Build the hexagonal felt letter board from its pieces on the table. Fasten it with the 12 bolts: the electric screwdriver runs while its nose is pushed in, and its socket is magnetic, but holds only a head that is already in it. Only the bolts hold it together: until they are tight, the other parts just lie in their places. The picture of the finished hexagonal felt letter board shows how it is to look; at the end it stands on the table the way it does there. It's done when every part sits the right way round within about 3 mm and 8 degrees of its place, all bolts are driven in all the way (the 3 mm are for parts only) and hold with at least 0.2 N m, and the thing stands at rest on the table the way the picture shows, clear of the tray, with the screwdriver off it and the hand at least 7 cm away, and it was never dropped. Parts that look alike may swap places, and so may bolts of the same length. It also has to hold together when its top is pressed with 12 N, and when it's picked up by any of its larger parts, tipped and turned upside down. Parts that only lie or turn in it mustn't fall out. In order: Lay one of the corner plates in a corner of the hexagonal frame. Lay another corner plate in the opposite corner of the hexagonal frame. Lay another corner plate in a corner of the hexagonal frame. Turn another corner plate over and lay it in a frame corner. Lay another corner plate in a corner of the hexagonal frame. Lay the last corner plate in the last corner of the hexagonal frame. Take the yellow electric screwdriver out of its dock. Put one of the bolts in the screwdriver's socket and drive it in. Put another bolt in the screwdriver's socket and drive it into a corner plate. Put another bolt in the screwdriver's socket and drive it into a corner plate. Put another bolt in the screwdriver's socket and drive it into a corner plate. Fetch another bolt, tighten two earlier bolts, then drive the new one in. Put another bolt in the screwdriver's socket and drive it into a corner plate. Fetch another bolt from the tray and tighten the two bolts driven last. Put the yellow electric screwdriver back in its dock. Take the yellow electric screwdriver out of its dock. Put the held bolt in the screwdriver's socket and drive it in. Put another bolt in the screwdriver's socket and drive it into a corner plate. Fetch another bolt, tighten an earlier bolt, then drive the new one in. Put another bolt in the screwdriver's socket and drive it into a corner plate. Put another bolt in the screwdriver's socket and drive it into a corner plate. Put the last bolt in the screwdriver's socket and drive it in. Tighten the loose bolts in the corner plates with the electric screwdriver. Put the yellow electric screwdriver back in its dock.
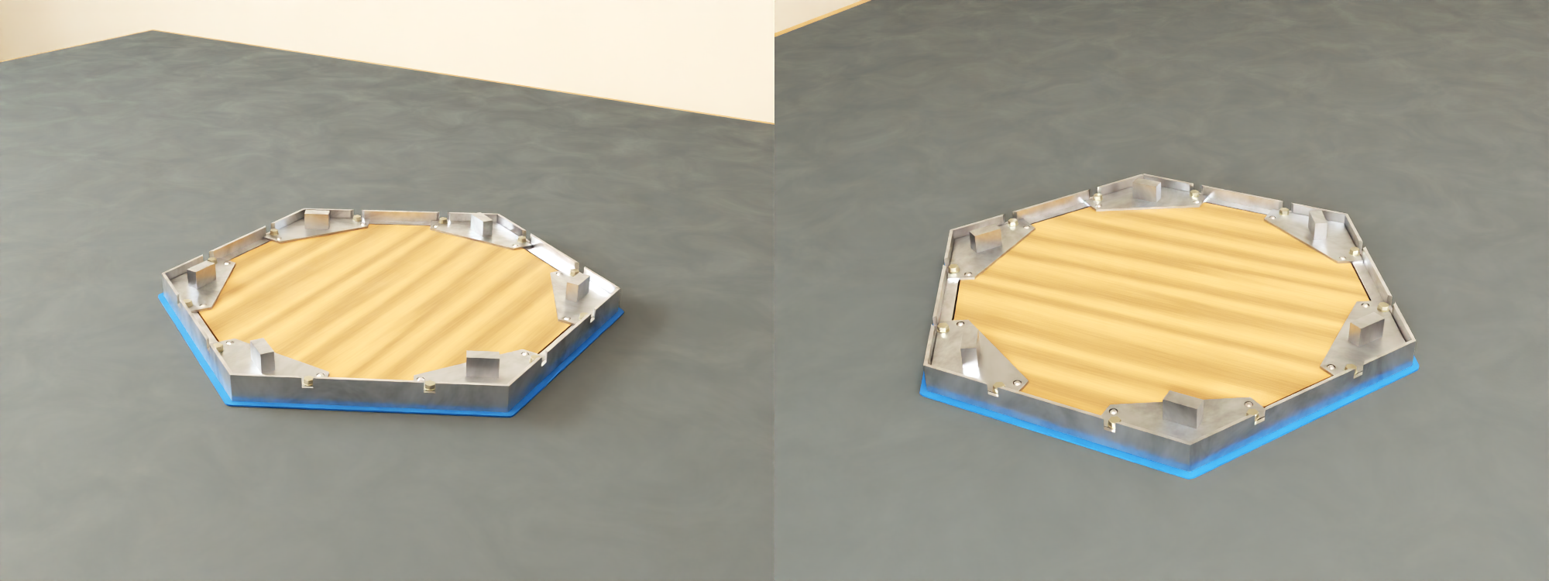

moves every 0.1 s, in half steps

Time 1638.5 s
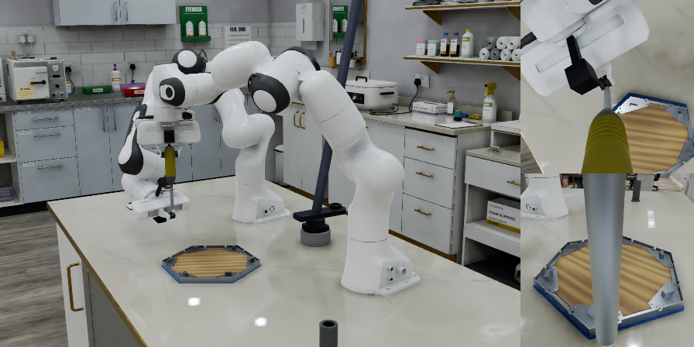C513 R425649737562525426423500436002e429537832 L425599737499600501598500518034e515532657

hold
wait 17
L501500498
L502502496
L502506496
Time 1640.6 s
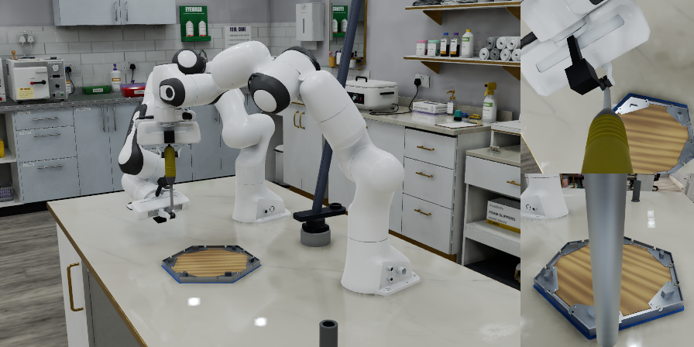C513 R425649737562525426423500436002e429537832 L425599737499600501598501518034e515532657

L501506498
L500506500
L500504500
L500504500
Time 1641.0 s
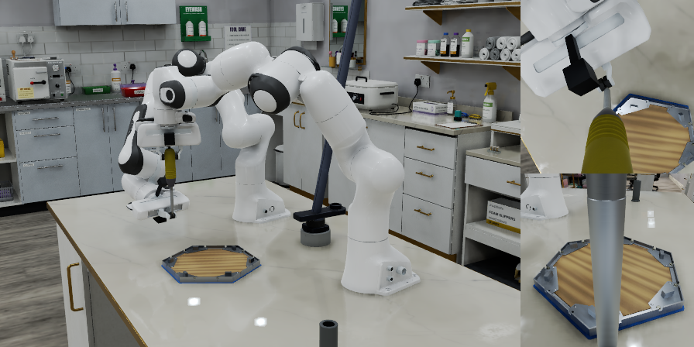C513 R425649737562525426423500436002e429537832 L425601737499600502598500518034e515532657

hold
L500500500
hold
L499500502
hold
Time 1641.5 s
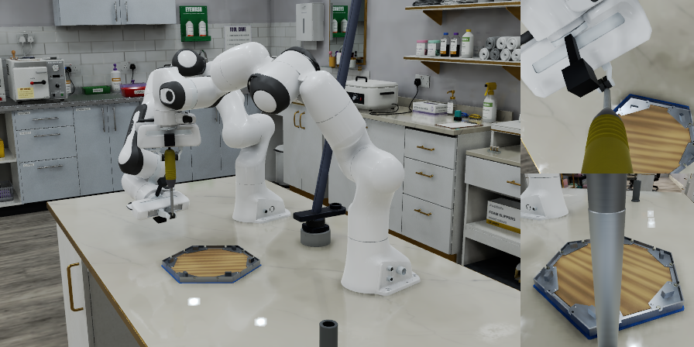C513 R425649737562525426423500436002e429537832 L425602737499600502598501518034e514532657

hold
L500498500
L500500500
hold
L500500500
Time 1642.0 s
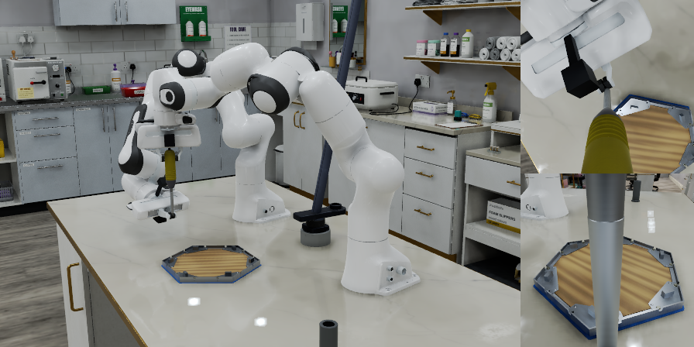C513 R425649737562525426423500436002e429537832 L425602737499600501598500518034e514532657

hold
L500500500
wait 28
R500500500500500500514
R500500500500500500508
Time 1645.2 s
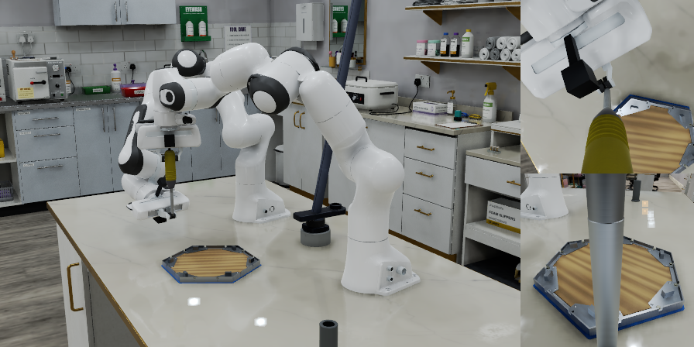C513 R425649737562525426423500436010e429537832 L425602737499600501598500518034e514532657

hold
hold
hold
hold
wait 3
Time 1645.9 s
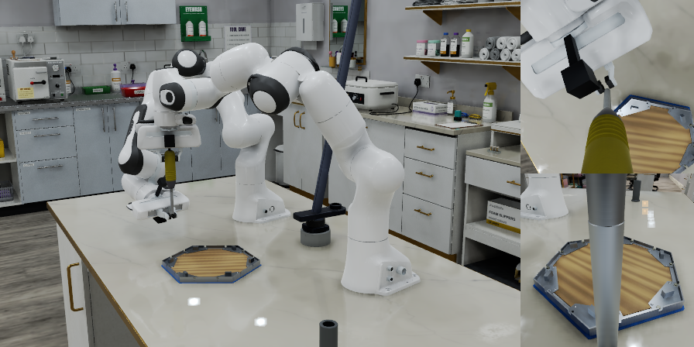C513 R425649737562526426423500436010e429537832 L425602737499600502598500518034e514532657

R496500503 L500496500
R495502506 L502492501
R487504516501500503500 L507488499
R483504525502500505504 L516490495
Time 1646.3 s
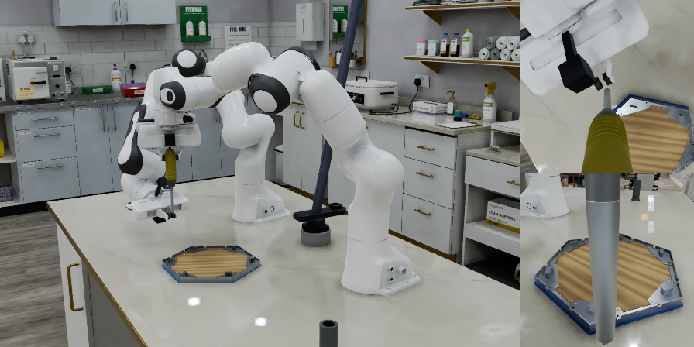C513 R424650738562526426423499436010e429537832 L426601737499600502598501518034e515532657

R478506543504498511500e515488510 L532498489
R476510557507496517500 L550510485
R469512574512496526497 L568522480
R468512582513492531500 L583534477e558458482
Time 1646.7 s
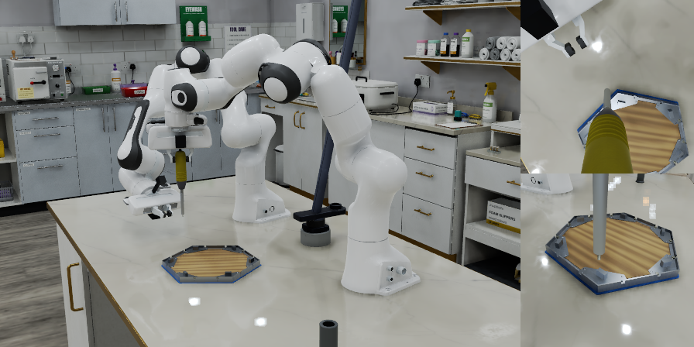C513 R418652750559538428425493434014e435532833 L436603734499600502598501518034e523525654

R468512591514490534500 L589538473
R470512595516490535500 L592538472
R468514596518488536500 L589538473
R469514594518486536500e538472490 L584540475
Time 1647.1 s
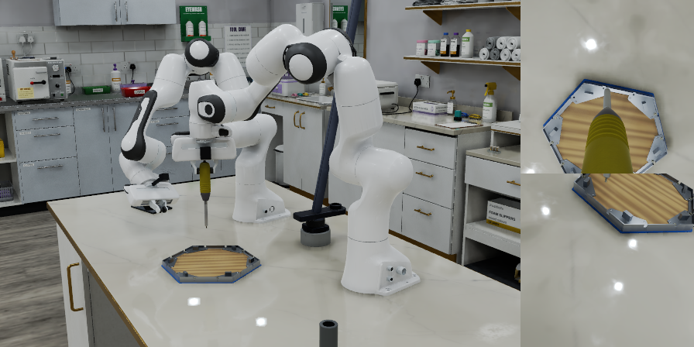C513 R411654771551559438434481428011e444524831 L456612729499600502598501518034e540516655

R468512594519486534500 L567540478e563478530
R468510596519486534500 L551536483e527492500
R468510596520484532500 L530524488
R466512595521482533500 L515512496
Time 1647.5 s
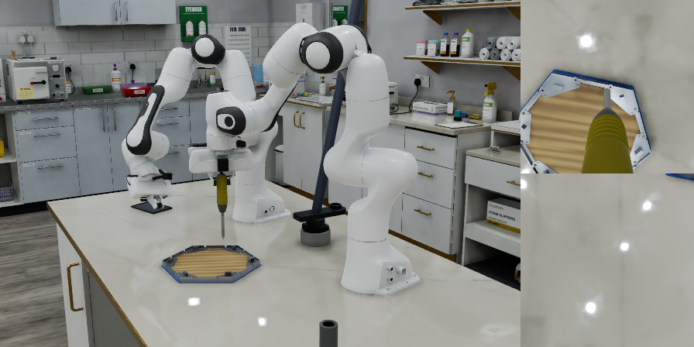C513 R405657789541576450446476420011e451520829 L467620725499600502598501518034e548513657

R465512592521482533500 L504504500
R464512594522482531500 L498500499
R466512595523482530500
R466512595524480528500
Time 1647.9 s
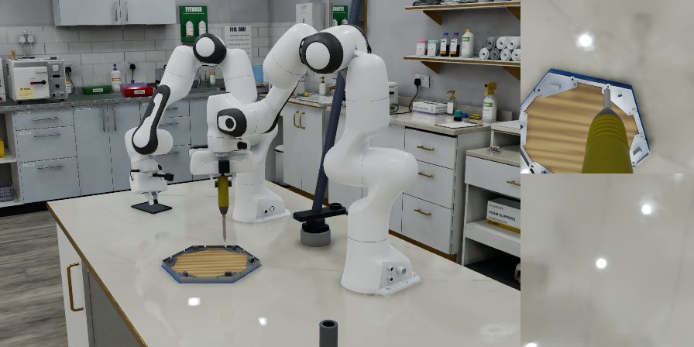C513 R396659812525592469465479409011e454518829 L468621725499600502598500518034e548513657

R466510595524480528500
R467510593524480528500
R467514588523482525500
R468518582522482522500
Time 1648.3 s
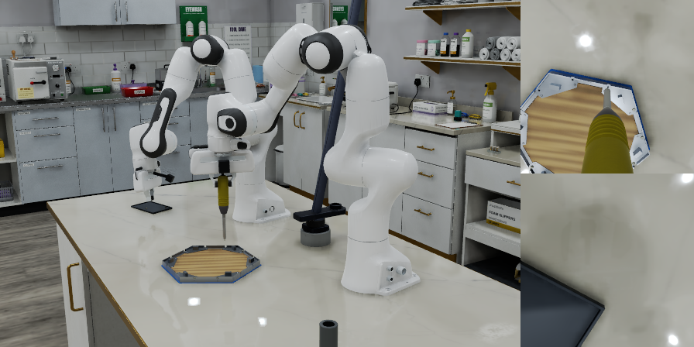C513 R389662833510599488482490402011e453519832 L468621725499600502598500518034e548513657

R476518566520486519500e482516522
R483518547515490514500
R488516528509494509500
R495514511
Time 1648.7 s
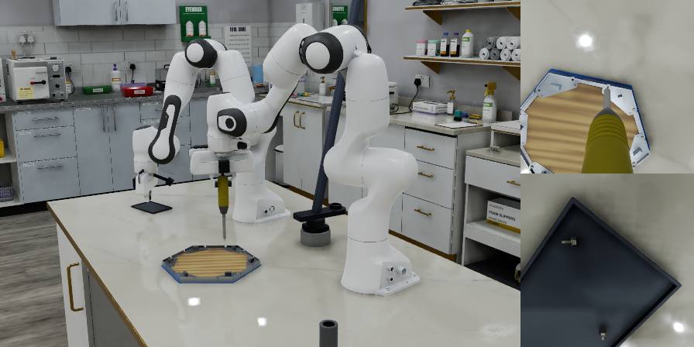C513 R385665844501600499491499400011e449522836 L468621725499600502598500518034e548513657

R498508504502500501500
hold
hold
hold
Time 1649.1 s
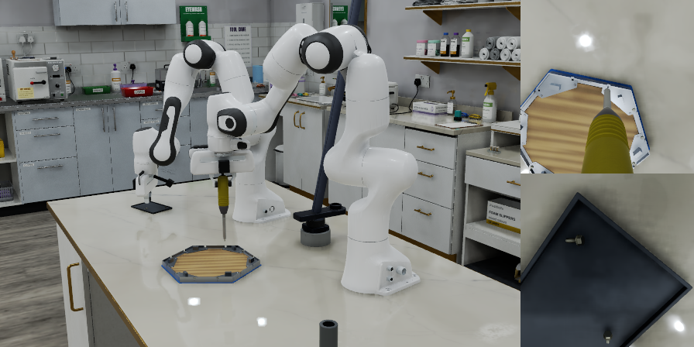C513 R385666844500600500491500400011e448523836 L468621725499600502598500518034e548513657

hold
hold
hold
hold
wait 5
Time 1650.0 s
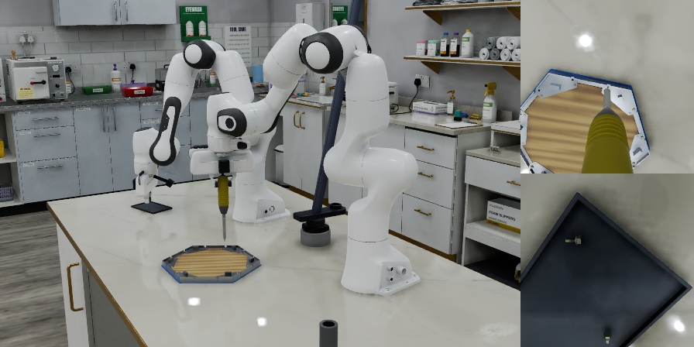C513 R385666844500600500491500400011e448523836 L468621725499600502598500518034e548513657

hold
hold
hold
hold
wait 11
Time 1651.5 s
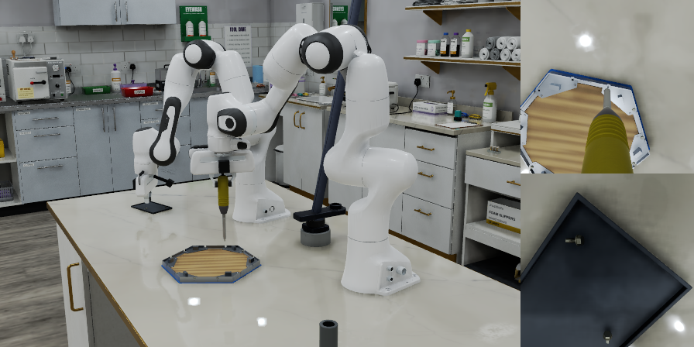C513 R385666844500600500491500400011e448523836 L468621725499600502598500518034e548513657

hold
hold
hold
hold
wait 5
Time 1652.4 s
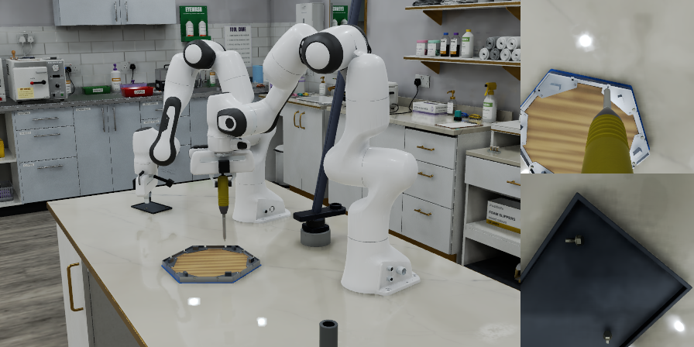C513 R385666844500600500491500400011e448523836 L468621725499600502598500518034e548513657

hold
hold
hold
hold
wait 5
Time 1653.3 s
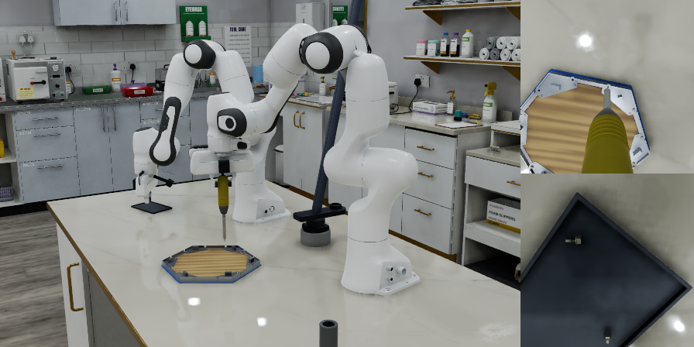C513 R385666844500600500491500400011e448523836 L468621725499600502598500518034e548513657

hold
hold
hold
hold
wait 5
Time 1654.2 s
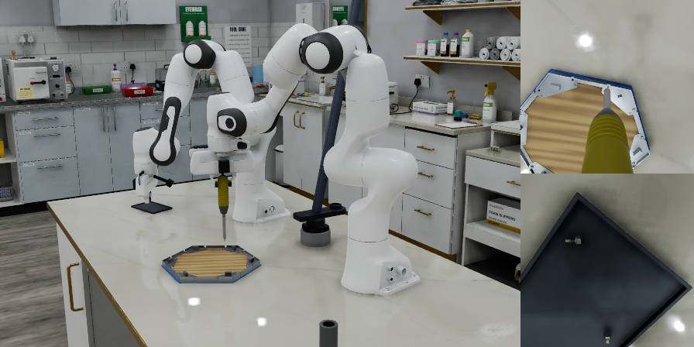C513 R385666844500600500491500400011e448523836 L468621725499600502598500518034e548513657

hold
hold
hold
hold
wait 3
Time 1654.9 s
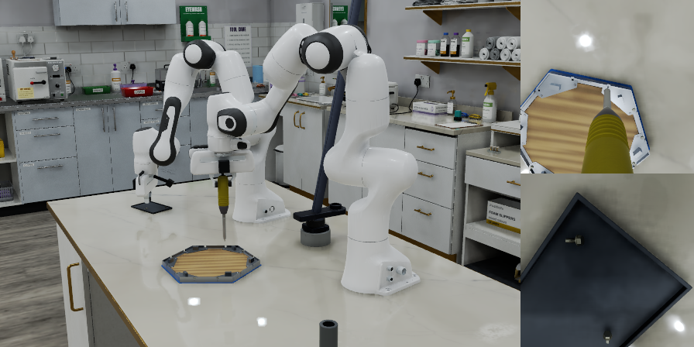C513 R385666844500600500491500400011e448523836 L468621725499600502598500518034e548513657

hold
hold
hold
hold
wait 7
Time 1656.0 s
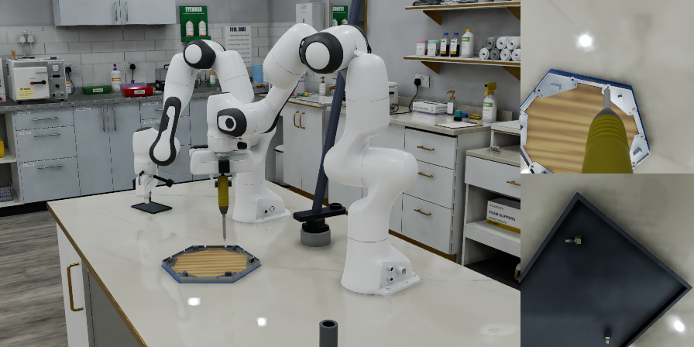C513 R385666844500600500491500400011e448523836 L468621725499600502598500518034e548513657

hold
hold
hold
hold
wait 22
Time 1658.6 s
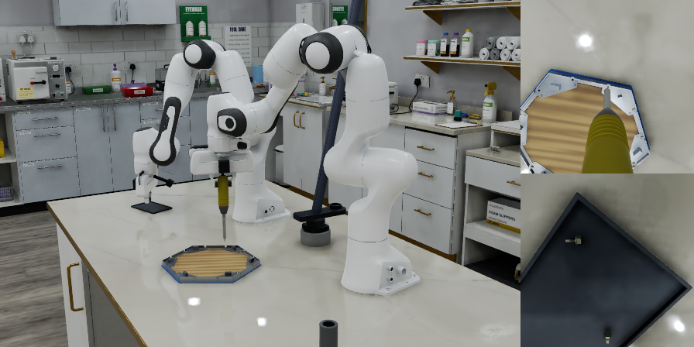C513 R385666844500600500491500400011e448523836 L468621725499600502598500518034e548513657

hold
hold
hold
hold
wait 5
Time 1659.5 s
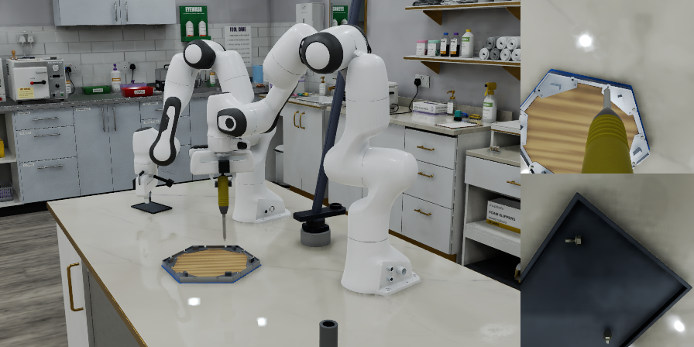C513 R385666844500600500491500400011e448523836 L468621725499600502598500518034e548513657

hold
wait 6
R500502500 L501502498
R500506500 L502508496
R500514500 L502514496
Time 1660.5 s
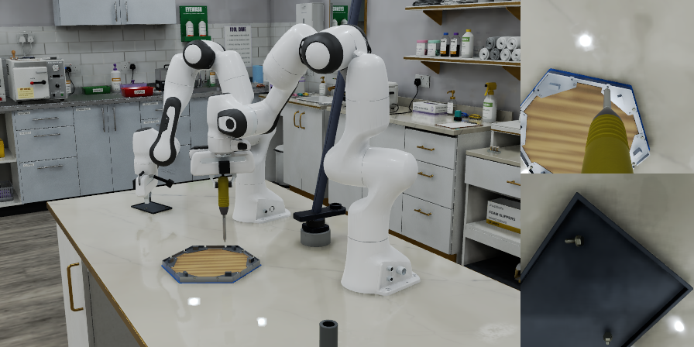C513 R385667844500600500491500400011e448523836 L468622724499600502598500518034e548513657

R500522500 L500516500
R501524498 L500514500
R501522498 L500512500
R500514500 L500508500
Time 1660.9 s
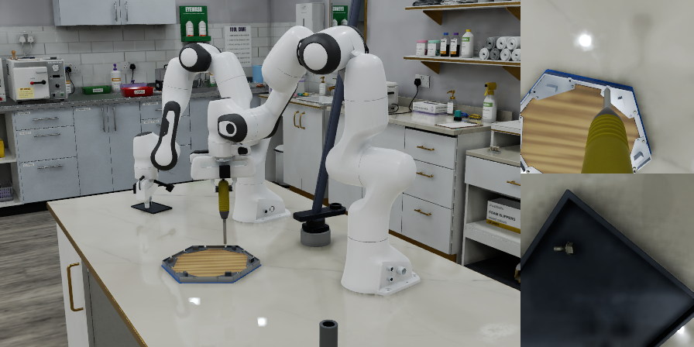C513 R385672844500600500492500400011e444526838 L468625724499600502598500518034e546513658

R499510502
R497506501 L500500500
R500506500500498500500 L500502500
R500504500
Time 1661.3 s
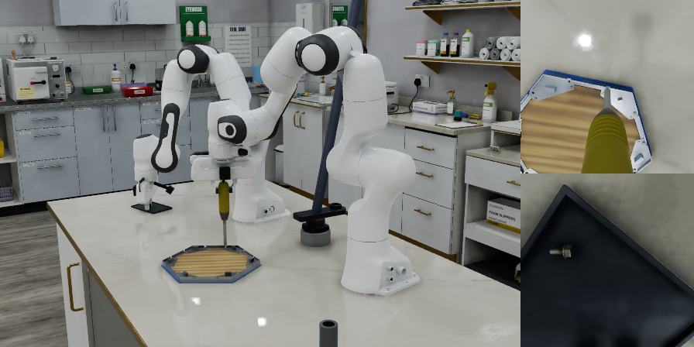C513 R385674844500600500492500400011e442528838 L468626724499600502598500518034e545514657

L500500500
L500500500
L500502500
hold
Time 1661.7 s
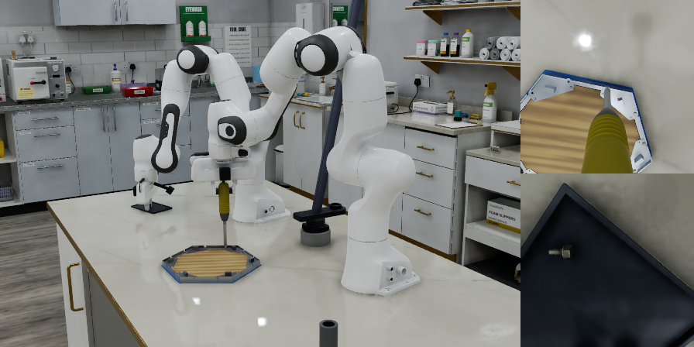C513 R385674844500600500492500400011e442528838 L468627724499600502598500518034e545514657

L499500502
L499500502
L498500499
hold
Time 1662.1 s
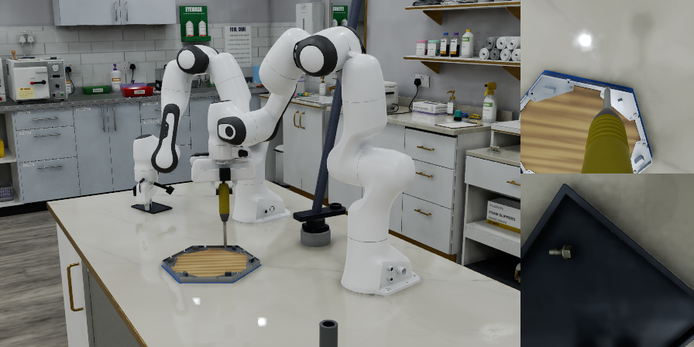C513 R385674844500600500492500400011e442528838 L468627724499600502598500518034e544514657

L500500500
hold
hold
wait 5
R501500498500500500497
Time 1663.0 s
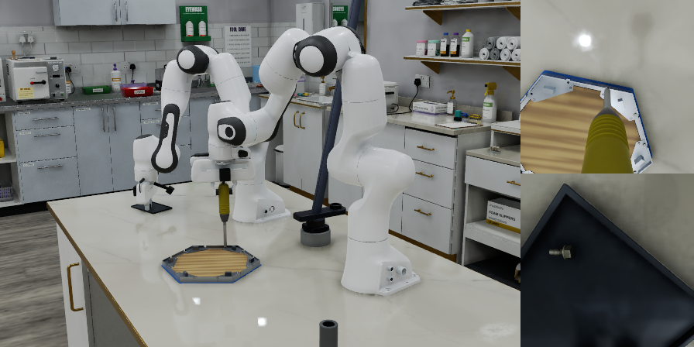C513 R385674844500600500492500400011e442528838 L468627724499600502598500518034e544514656

R501500498500500500504
R500500500
hold
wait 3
R500498500
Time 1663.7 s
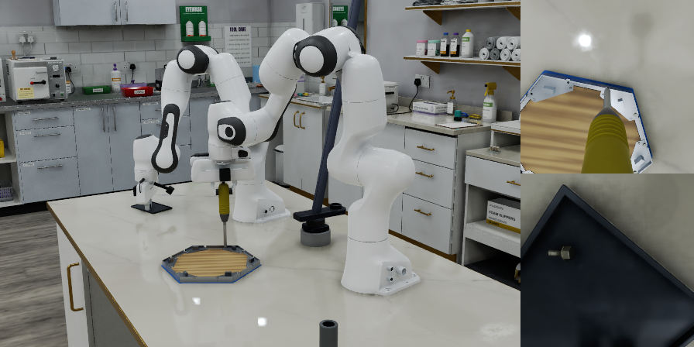C513 R385674844500600500492500400007e442528838 L468627724499600502598500518034e544514656

R500496500
R500494500
R500492500
R500492500
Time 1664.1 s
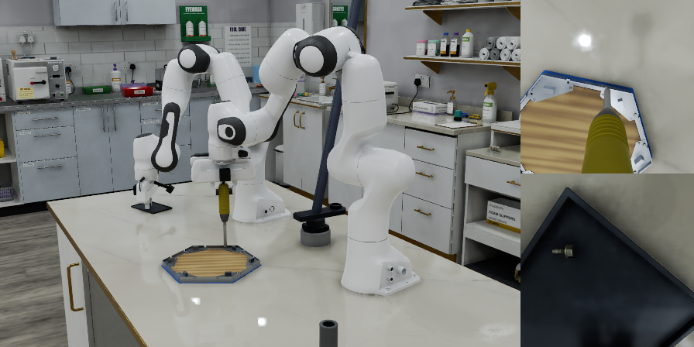C513 R385672844500600500492500400007e443527838 L468627724499600502598500518034e544514656

R500492500
hold
hold
R500500500
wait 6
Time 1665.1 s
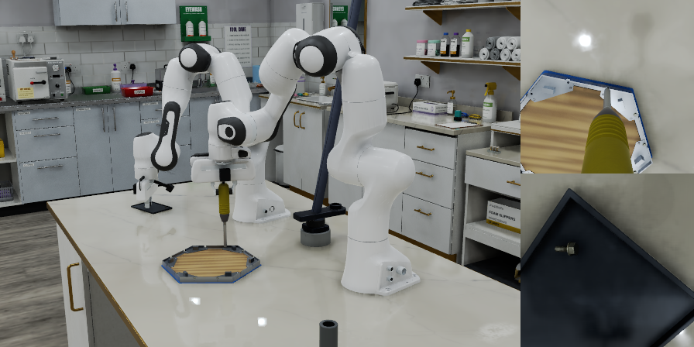C513 R385672844500600500492500400007e444526838 L468627724499600502598500518034e544514656

R503500504 L500500500
R508498511 L500506500
R512500515 L500508500
R512504515500502500500 L500510500
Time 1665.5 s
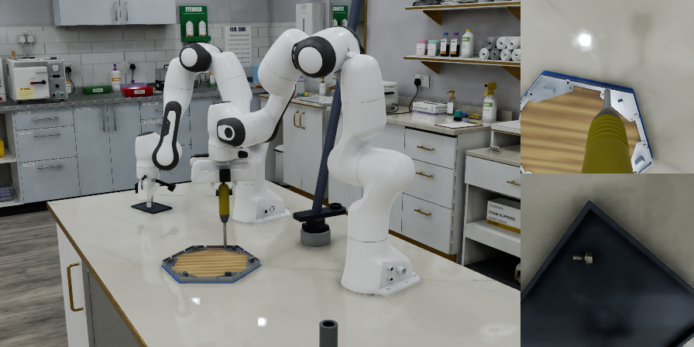C513 R387672846500600500492500400007e445526838 L468628724499600501598500518034e543514656

R509510509 L500510500
R505510503
R501508498
R500504500502500501515
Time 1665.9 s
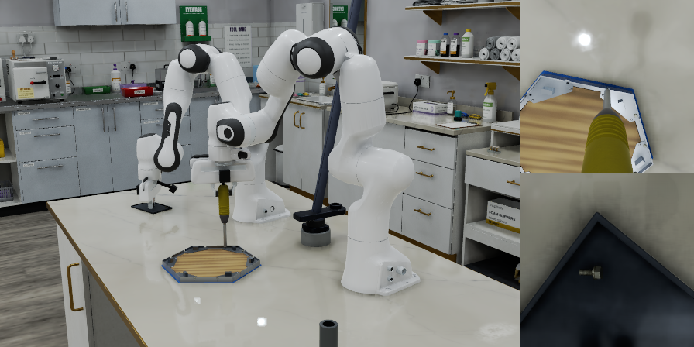C513 R387673847500600500491500400007e444527839 L468628724500600501598500518034e542515656

R500502500500500500504
L501508498
hold
hold
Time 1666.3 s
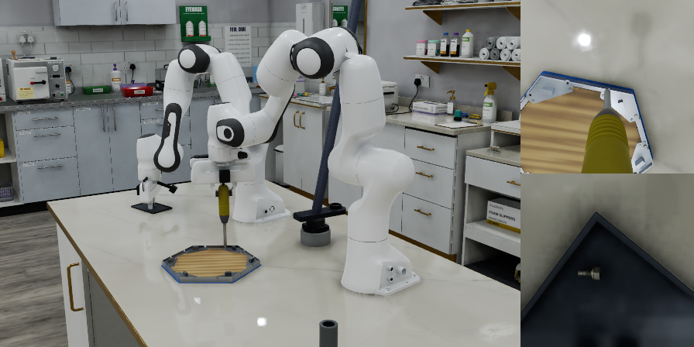C513 R387674847500600500491500400011e444527839 L468629724500600501598500518034e542515656

hold
hold
hold
R500496500
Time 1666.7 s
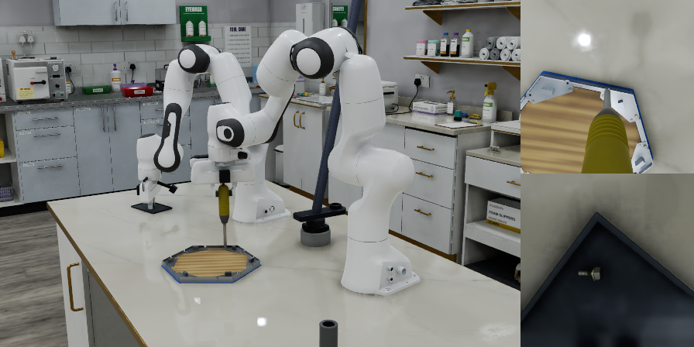C513 R388673847500600500491500400011e444527839 L468629724500600501598500518034e542515656

R497490501
R492482503500500500503
R486478502 L501508498
R481476502
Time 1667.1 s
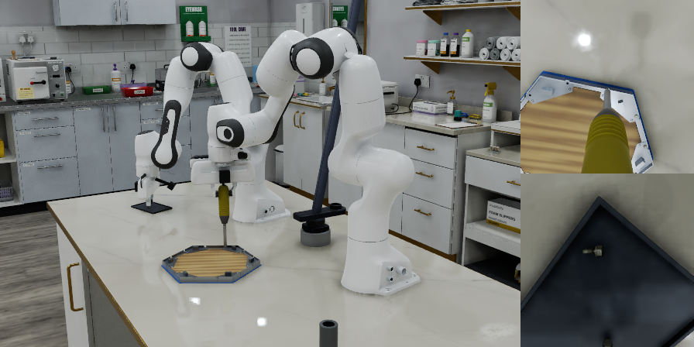C513 R386670847500600500491500400014e446525838 L468629724500600501598500518034e542515656

R483478503500500500496
R484482501
R488490501
hold
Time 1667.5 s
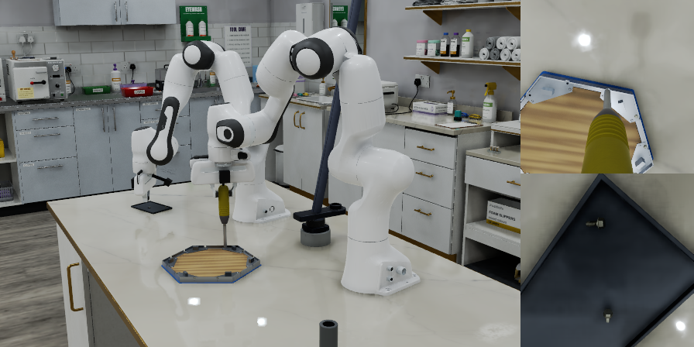C513 R382666848500600500491500400009e448524838 L468629724500600501598500518034e542515655

hold
hold
hold
L501502498
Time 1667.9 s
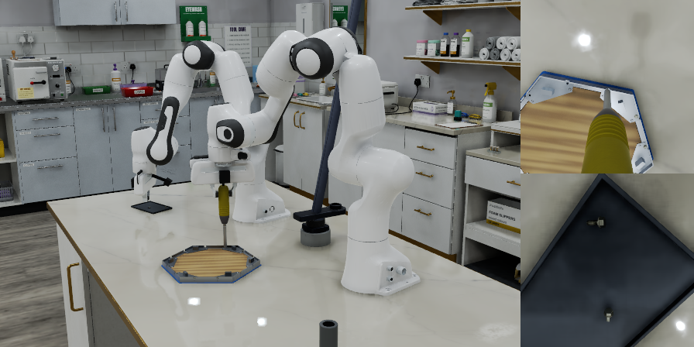C513 R382666848500600500491500400009e448524838 L468629724500600501598500518034e542515655

L500498500
L500498500
hold
L501500498
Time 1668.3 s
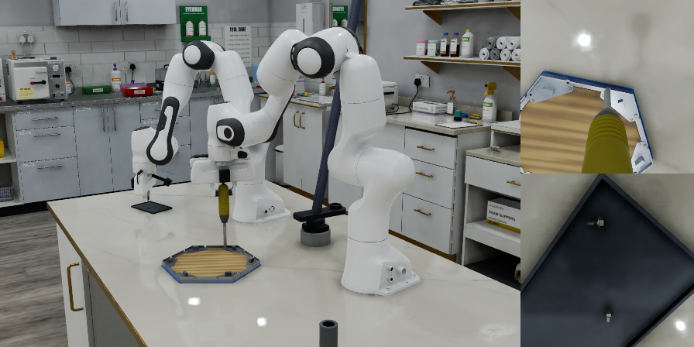C513 R382666848500600500491500400009e448524838 L468628724500600502598500518034e542515656

hold
hold
hold
hold
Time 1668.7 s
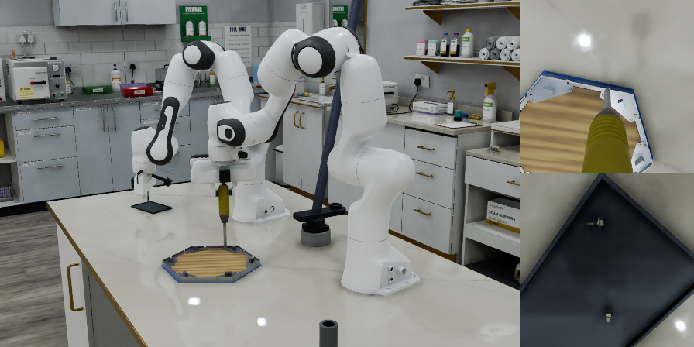C513 R382666848500600500491500400009e448524838 L468628724499600502598500518034e543514656

hold
hold
hold
hold
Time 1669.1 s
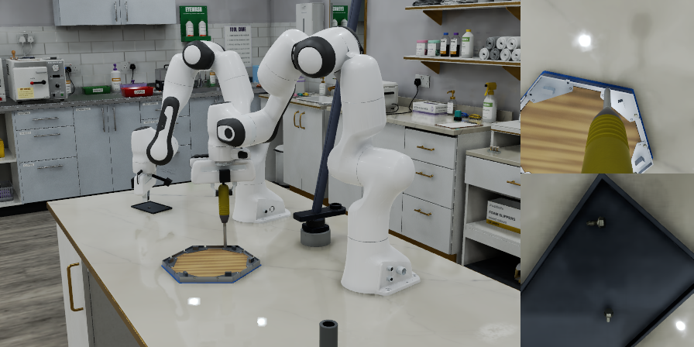C513 R382666848500600500491500400009e448524838 L468628724499600502598500518034e543514656

hold
hold
hold
hold
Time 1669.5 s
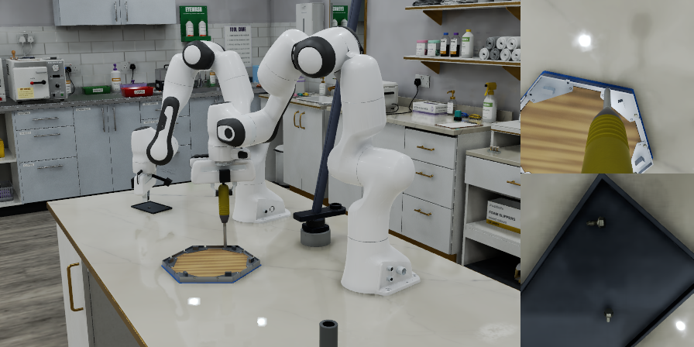C513 R382666848500600500491500400009e448524838 L468628724499600502598500518034e543514656

hold
hold
hold
hold
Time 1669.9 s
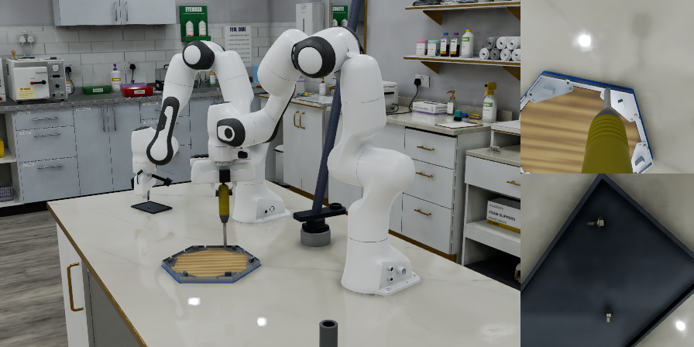C513 R382666848500600500491500400009e448524838 L468628724499600502598500518034e543514656

hold
hold
hold
hold
